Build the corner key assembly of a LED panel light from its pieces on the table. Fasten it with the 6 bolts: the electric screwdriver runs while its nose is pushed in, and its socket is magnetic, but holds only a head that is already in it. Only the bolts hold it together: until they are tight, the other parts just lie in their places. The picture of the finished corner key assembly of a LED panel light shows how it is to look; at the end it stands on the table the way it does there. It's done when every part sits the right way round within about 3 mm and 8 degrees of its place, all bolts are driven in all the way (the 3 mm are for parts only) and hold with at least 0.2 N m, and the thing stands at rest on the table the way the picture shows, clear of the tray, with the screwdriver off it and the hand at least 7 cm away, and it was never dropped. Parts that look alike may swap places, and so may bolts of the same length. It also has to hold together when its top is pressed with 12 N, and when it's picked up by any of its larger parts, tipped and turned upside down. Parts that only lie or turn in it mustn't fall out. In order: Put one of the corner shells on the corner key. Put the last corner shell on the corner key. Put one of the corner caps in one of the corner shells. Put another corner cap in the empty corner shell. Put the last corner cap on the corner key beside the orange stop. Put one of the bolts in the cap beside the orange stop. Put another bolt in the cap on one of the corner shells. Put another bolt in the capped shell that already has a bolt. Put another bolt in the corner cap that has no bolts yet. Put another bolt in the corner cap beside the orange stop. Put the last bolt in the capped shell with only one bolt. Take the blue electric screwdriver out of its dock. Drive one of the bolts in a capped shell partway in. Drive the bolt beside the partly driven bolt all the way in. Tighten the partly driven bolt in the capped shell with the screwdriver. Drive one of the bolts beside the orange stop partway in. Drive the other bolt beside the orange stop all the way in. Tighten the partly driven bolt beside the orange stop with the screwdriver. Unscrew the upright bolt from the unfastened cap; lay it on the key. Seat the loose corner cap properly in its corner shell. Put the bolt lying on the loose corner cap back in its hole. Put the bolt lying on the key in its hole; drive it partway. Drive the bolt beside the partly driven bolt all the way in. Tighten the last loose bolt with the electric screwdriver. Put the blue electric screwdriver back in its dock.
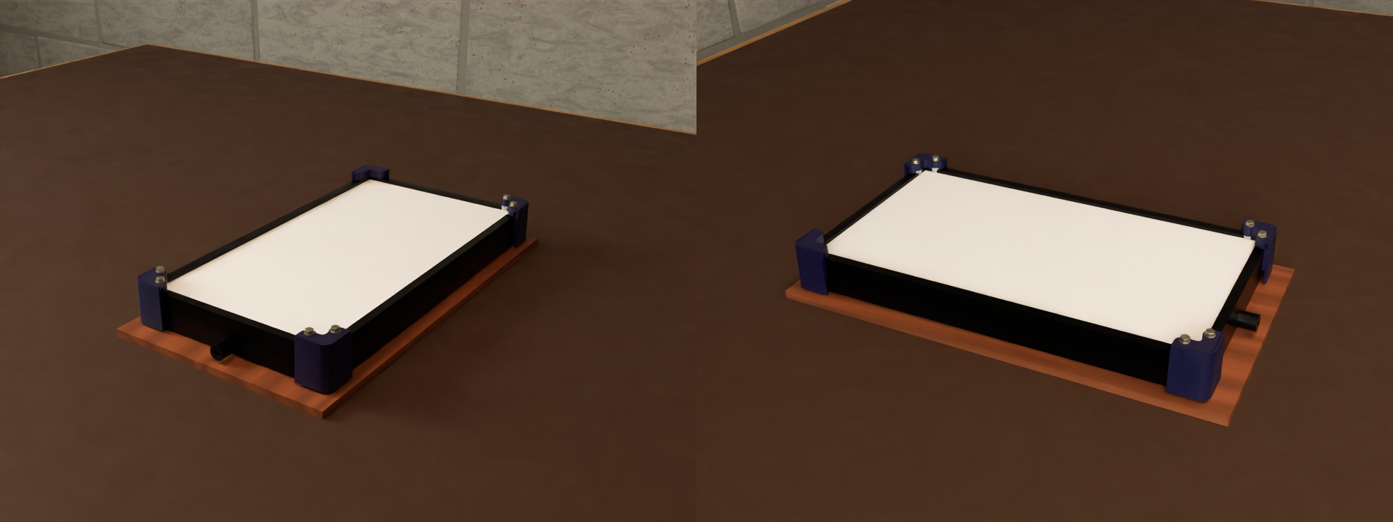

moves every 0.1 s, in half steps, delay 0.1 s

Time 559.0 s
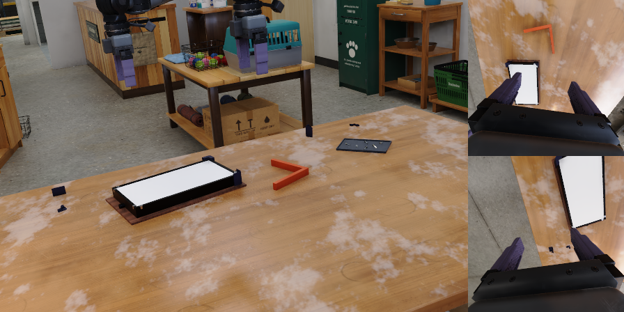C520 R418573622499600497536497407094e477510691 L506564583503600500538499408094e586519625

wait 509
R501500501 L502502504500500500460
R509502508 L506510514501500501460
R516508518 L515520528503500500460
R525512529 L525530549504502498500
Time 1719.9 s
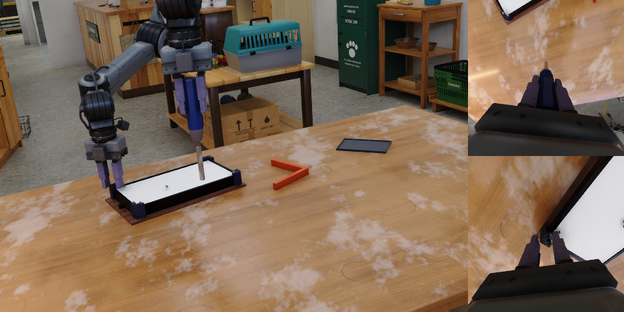C520 R406633582502600497597497475028e437550658 L474568517502600501600498497030e538469500

hold
R500500500
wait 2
R501500499
R503500497
R504500498
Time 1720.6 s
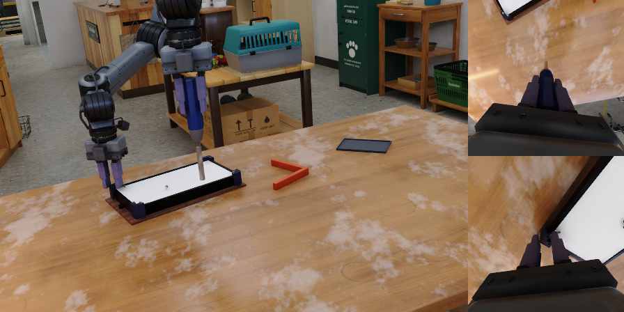C520 R406633582502600497597497475025e438550658 L474568517502600501600498497030e538469500

R504500498500500500503
hold
hold
R500500497500500500497
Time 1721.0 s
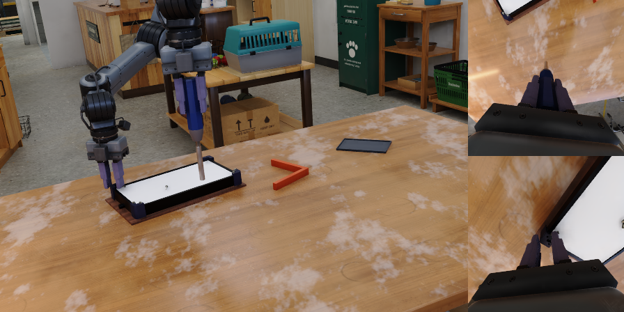C520 R406633582502600497597497475025e438550658 L474568517502600501600498497030e538469500

R499500499500500500497
hold
R500500500
R500500500500500500497
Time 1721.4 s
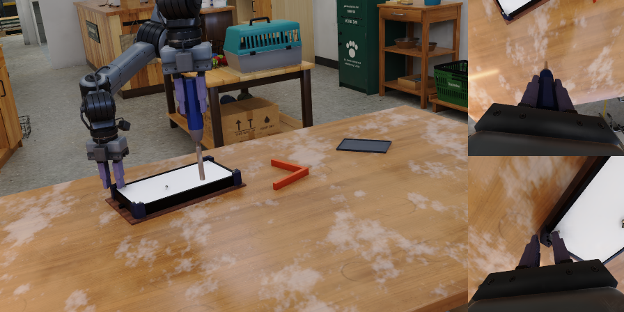C520 R406633582502600497597497475025e438550658 L474568517502600501600498497030e538469500

hold
hold
hold
R501500499500500500497
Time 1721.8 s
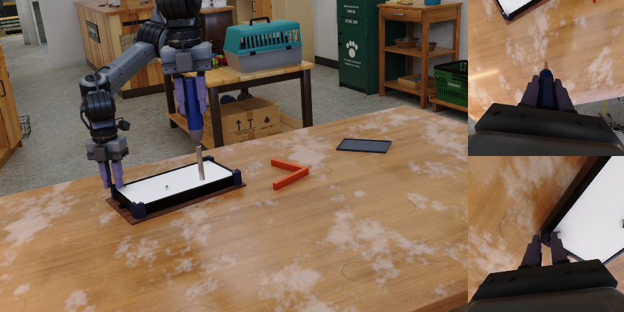C520 R406633582502600497597497475022e438550658 L474568517502600501600498497030e538469500

hold
R501500499500500500497
hold
hold
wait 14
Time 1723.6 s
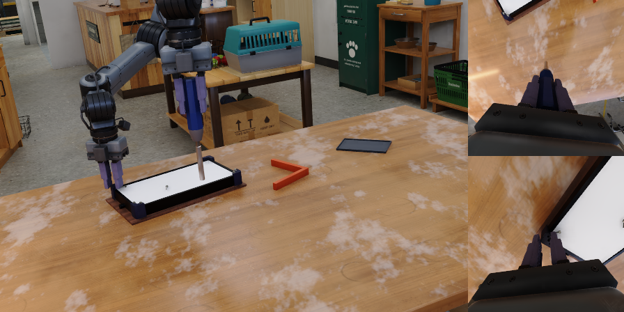C520 R406633582502600497597498475021e438550658 L474568517502600501600498497030e538469500

hold
hold
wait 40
R501500501
R503500503500500500507
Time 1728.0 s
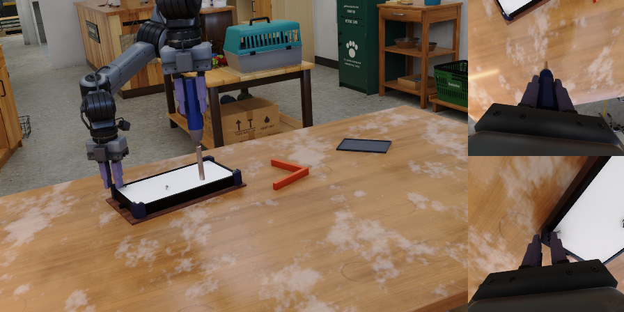C520 R406633582502600497597497475021e438550658 L474568517502600501600498497030e538469500

hold
hold
hold
hold
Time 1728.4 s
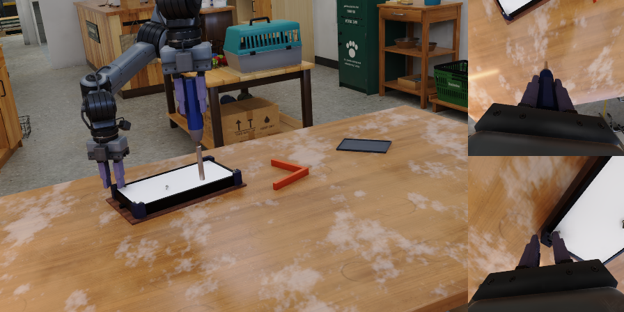C520 R407633582502600497597498475028e438550659 L474568517502600501600498497030e538469500

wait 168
R500498500
R501486501
R501470501
R501452499
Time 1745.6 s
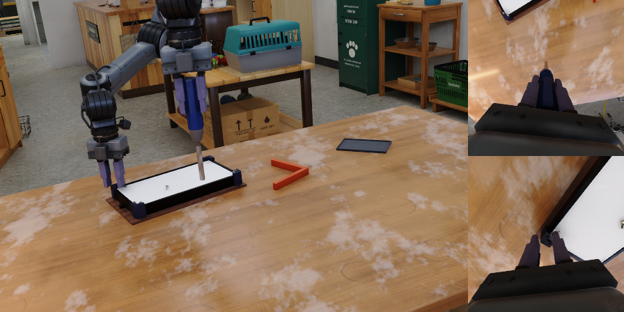C520 R407631583502600497597498475028e439551659 L474568517502600501600498497030e538469500

R500440497
R498438496
R499444499
R500456500501500499500
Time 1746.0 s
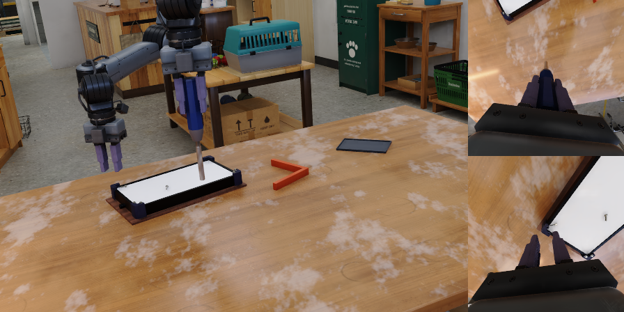C520 R407618582502600496597498475028e445552657 L474568517502600501600498497030e538469500

R500472503
R499488501
R499496499
hold
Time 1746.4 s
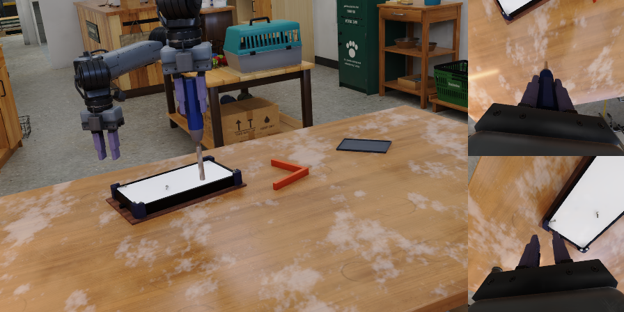C520 R407613583502600497597497475028e447552655 L474568517502600501600498497030e538469500

hold
hold
R500500500 B500501499
B498507494
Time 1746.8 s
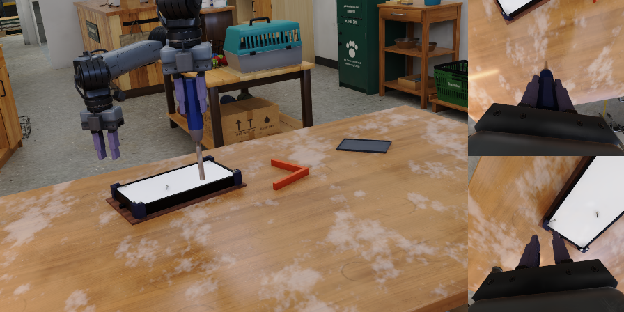C520 R407613583502600497597497475028e447552655 L474568517502600501600498497030e538469500

B496518484
B494531474
B493542465
B491551457
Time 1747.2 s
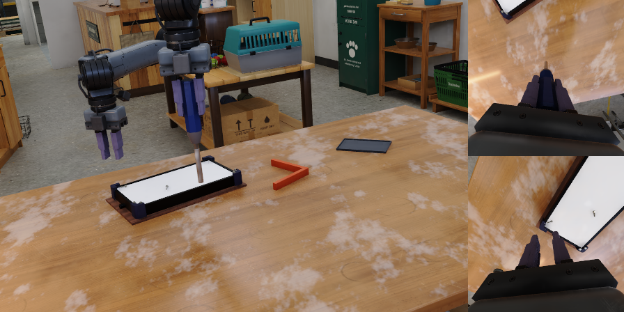C520 R411613581502600497595497468028e457552650 L474568511502600501599498489030e535469489

B490557451
B490561448
B490562447
B490561448
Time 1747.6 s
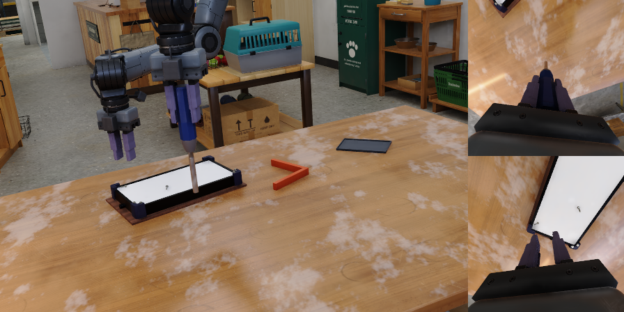C520 R420613577502600496589497454028e476552638 L471568498502600501596498474030e528469467

B491557452
B492550457
B493541464
B494531473
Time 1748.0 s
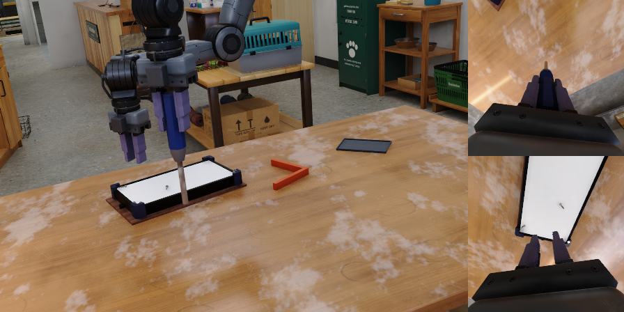C520 R427613572501600496582497442028e491552626 L466568487502600500592498461030e519469449

B496519483
B499508493
hold
hold
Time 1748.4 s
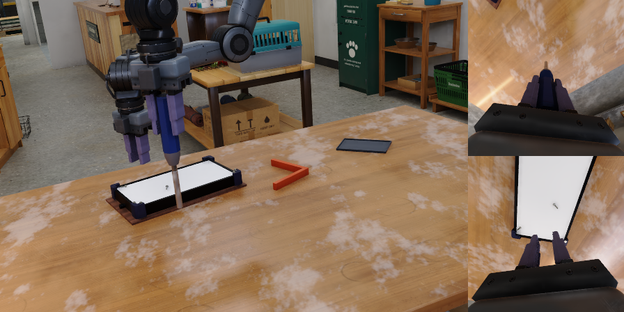C520 R428613572501600496580497440028e494552623 L465568485502600500591498458030e517469445

hold
hold
hold
hold
hold
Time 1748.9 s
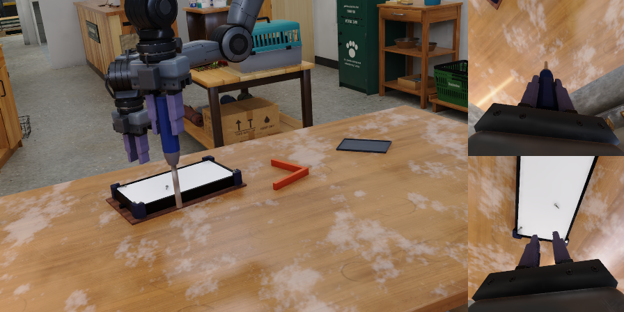C520 R428613572501600496580497440028e493552623 L465568485502600500591498458030e517469445

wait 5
R500500500500500500497
R499500501501504501500
R497502503502508504500
R493504504504516507500
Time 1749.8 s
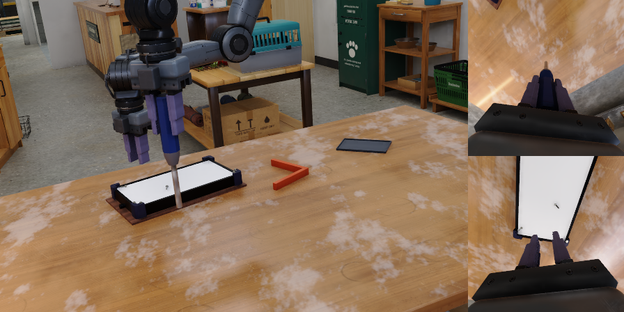C520 R428613572499600497578499437025e494553624 L465568485502600500591498458030e517469445

R490506507507522513497
R487506510507526515500
R488506513506530517497
R486506512505532518500
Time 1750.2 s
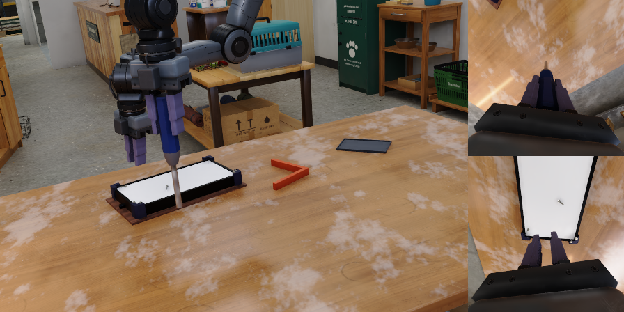C520 R426614574490599503566509425019e493553628 L465568485502600500591498458030e517469445

R485506510503532520497
R483506509503530520500
R486506509502528521497
R486506509500530523500
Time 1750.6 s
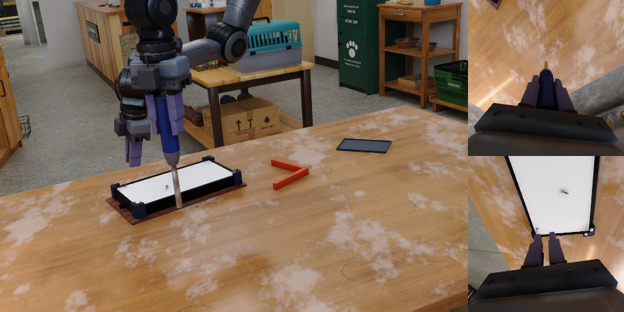C520 R422615577475596511541520411013e490553637 L465568485502600500591498458030e517469445

R487506510498530523500
R485506510498528523500
R485504510498526523500
R485504510493526524500
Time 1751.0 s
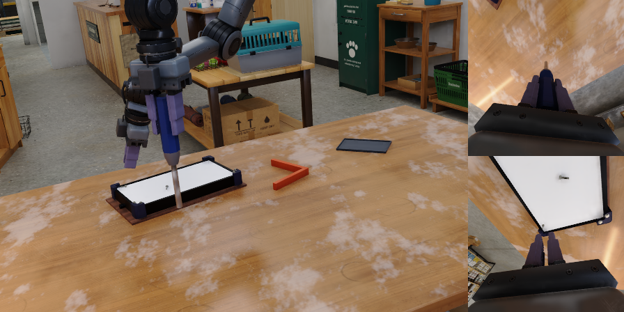C520 R419616580461591516517524404013e485551643 L465568485502600500591498458030e517469445

R485504510492526526500
R485504510492526526500
R483504509491524524500
R485506510489524523500
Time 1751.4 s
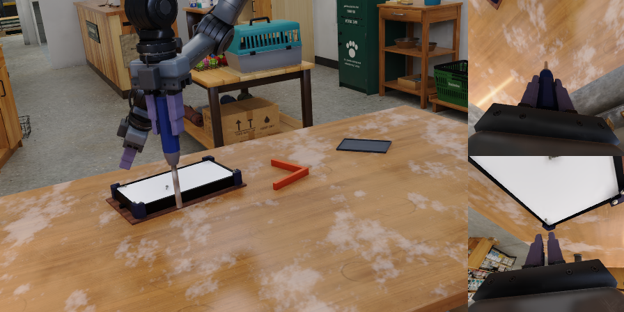C520 R417617582449584519496520402013e482549647 L465568485502600500591498458030e517469445

R486506512488522524500
R487506510486522526500
R487510510485520527500
R487520507486518523500
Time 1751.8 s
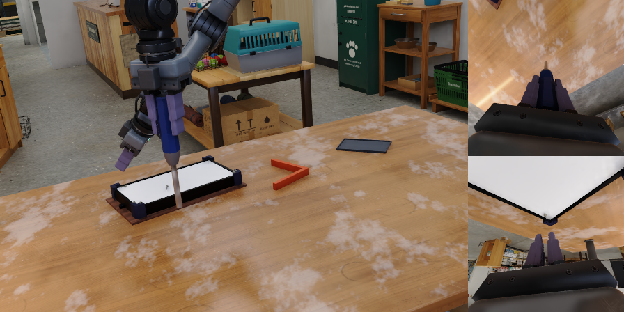C520 R414619585436574522474505404013e476544649 L465568485502600500591498458030e517469445

R487534507488516519500
R492536503490510513500
R499532501
R501522499
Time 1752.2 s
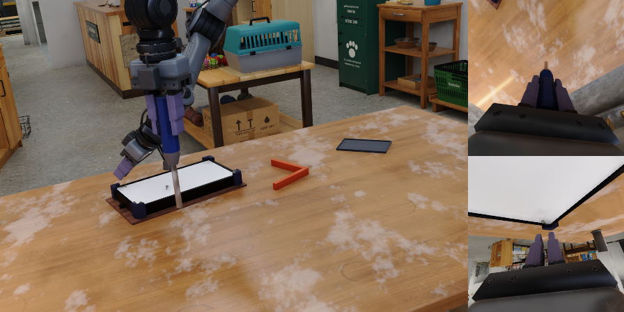C520 R412626586431569522466496406013e476544646 L465568485502600500591498458030e517469445

R501516499
R501508499
R501504499
hold
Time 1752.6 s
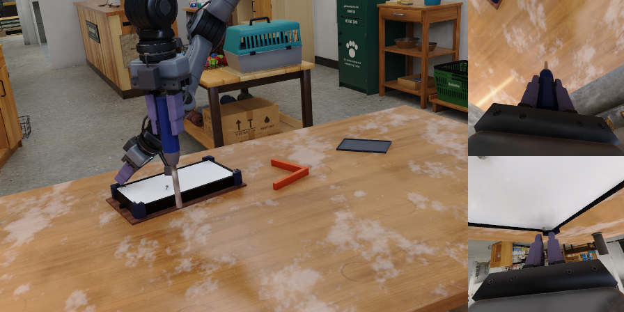C520 R412629586431569522466496406013e477545644 L465568485502600500591498458030e517469445

hold
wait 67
R499504499
R500510497
R501512496
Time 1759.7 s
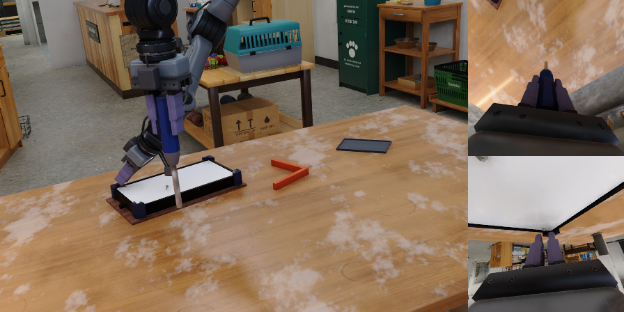C520 R412629585431569522466496406013e477545643 L465568485502600500591498458030e517469445

R500510497
R499504499
R497500497
R497500494
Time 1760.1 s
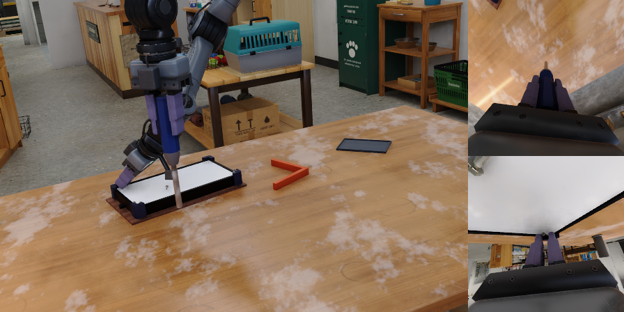C520 R412631585431569522466496406013e477546642 L465568485502600500591498458030e517469445

hold
R500500497
R500500497
hold
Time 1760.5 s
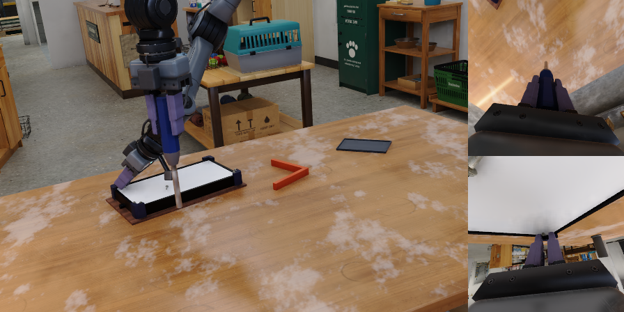C520 R412631584431569522466496406013e478546641 L465568485502600500591498458030e517469445

hold
hold
hold
hold
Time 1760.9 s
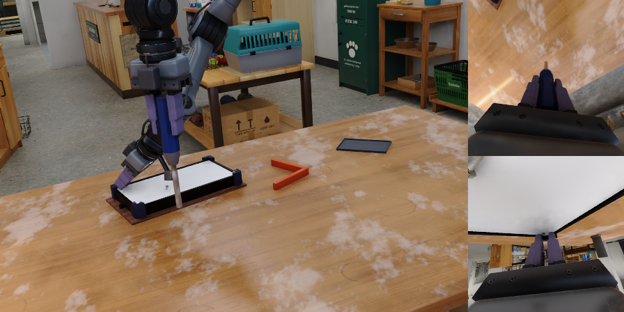C520 R412631584431569522466496406013e478546641 L465568485502600500591498458030e517469445

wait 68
R500500503
R502500504
hold
R500500500
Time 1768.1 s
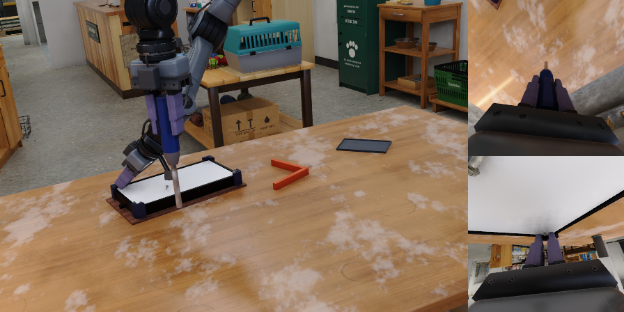C520 R412631585431569522466496406013e478546642 L465568485502600500591498458030e517469445

R499500499500500500497
hold
hold
R500500500500500500508
R500500500500500500497
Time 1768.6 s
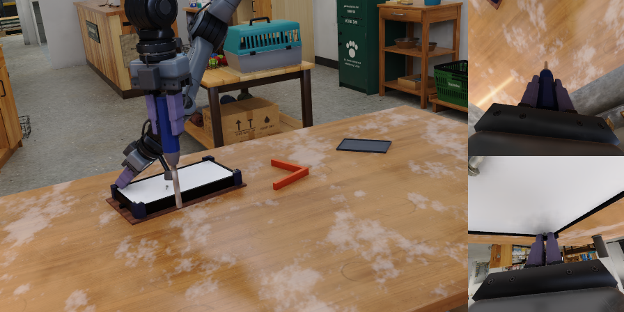C520 R412631585431569522466496406011e478546642 L465568485502600500591498458030e517469445

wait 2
R500500500500500500508
hold
R500500500500500500497
hold
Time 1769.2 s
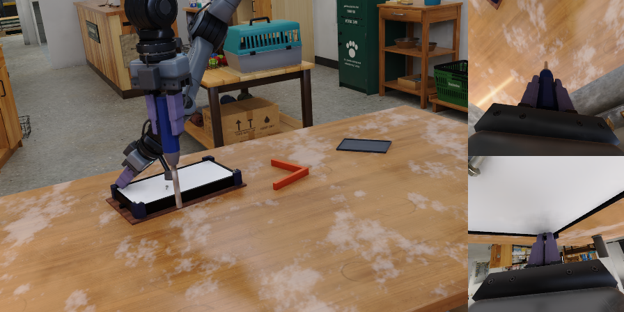C520 R412631585431569522466496406008e478546642 L465568485502600500591498458030e517469445

R499500499500500500497
hold
R500500500
hold
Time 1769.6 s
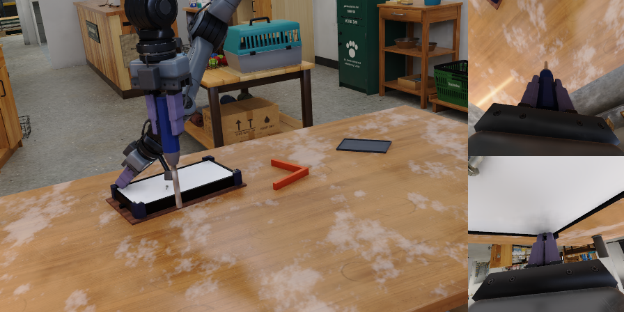C520 R412631585431569522466496406006e478546642 L465568485502600500591498458030e517469445

hold
hold
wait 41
R500496500500500500497
R500482500
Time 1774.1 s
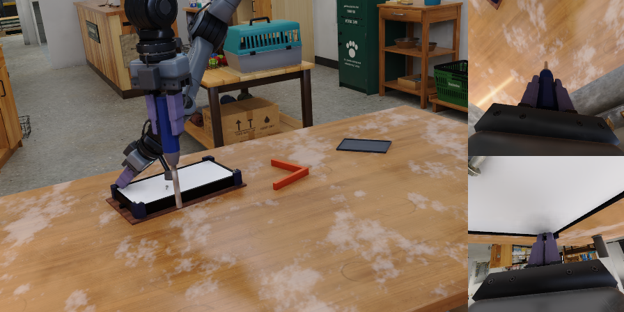C520 R412631585431569522466497406006e478546642 L465568485502600500591498458030e517469445

R499464501
R497448503504494498500
R497442500511486497500
R497458500517480494500
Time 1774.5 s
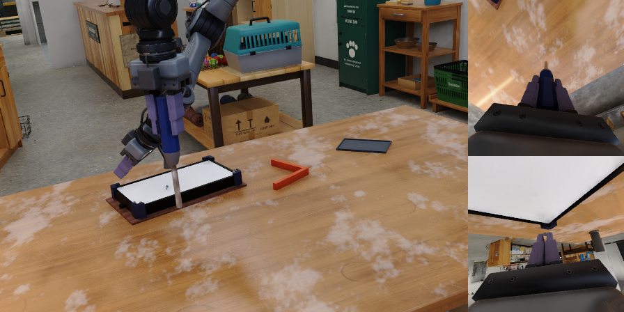C520 R412621585431569521471500404006e475543648 L465568485502600500591498458030e517469445

R499484499521476492500
R500496497524472492500
R500498497521472492500
R499500499521472492500
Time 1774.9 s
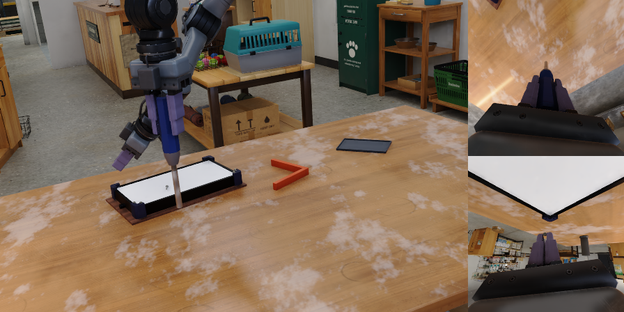C520 R412618584431570518492517402006e473541650 L465568485502600500591498458030e517469445

R499502501524472492500
R499502499524472492500
R500502497521472492500
R500500500521472492500
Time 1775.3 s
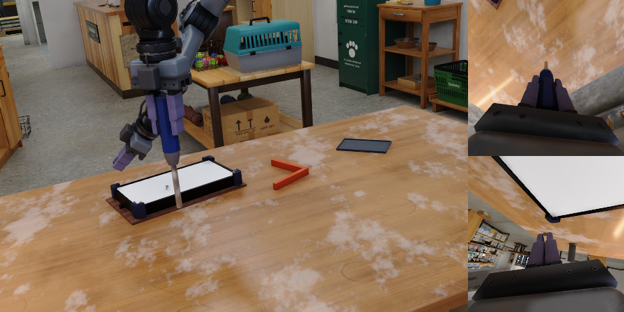C520 R411618584431570515514534407006e471539651 L465568485502600500591498458030e517469445

R500500500522474491500
R499500499524474492500
R498500496523472494500
R499500499521472492500
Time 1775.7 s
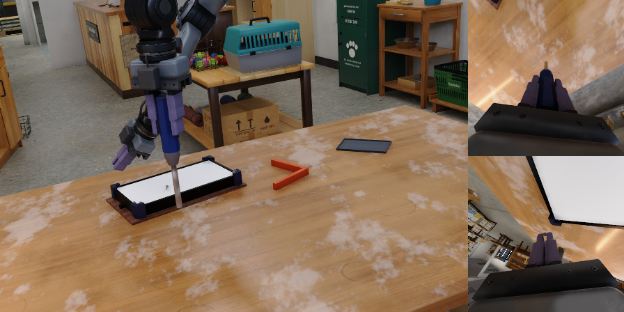C520 R411618583432572514535549420006e469538651 L465568485502600500591498458030e517469445

R501500501522472491500
R500500500524472492500e486486495
R499500499523472494500
R499500499523474494500
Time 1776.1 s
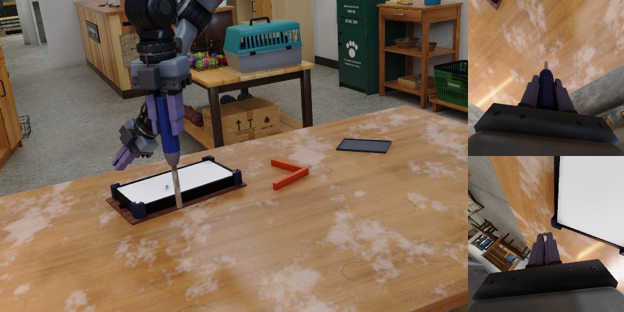C520 R410618583433573512554559439006e466535650 L465568485502600500591498458030e517469445

R501502501524474492500
R501500499522472491500
R499498499522472491500
R499498501524474492500
